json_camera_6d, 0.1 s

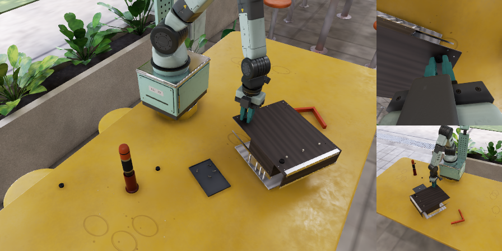R 221 -31 1141, -1 73 68, -82 -39 42, 16. Camera 911, 0 -73 -68
{"arm": {"position": [0.221, -0.031, 1.141], "rotation": [-0.572, 0.556, -0.603, -0.820, -0.392, 0.416], "gripper": 0.016}}

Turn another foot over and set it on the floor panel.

{"arm": {"position": [0.221, -0.029, 1.142], "rotation": [-0.572, 0.556, -0.603, -0.820, -0.392, 0.416], "gripper": 0.000}}
